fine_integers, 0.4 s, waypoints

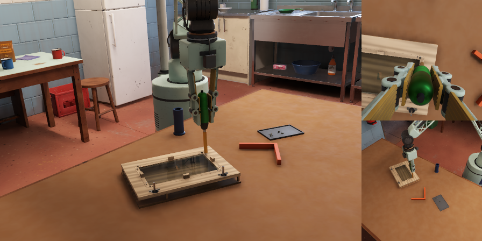R -150 -751 168, 0 5 -100, 100 6 1, 31. Base. Camera -535 -1809 574, 26 90 -35, 95 -30 -5
-15033,-75121,16784,-21365,-22611,-607,3123,0,0,0

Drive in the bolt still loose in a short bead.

-15053,-75463,16624,-21412,-22644,-569,1995,3,3,0
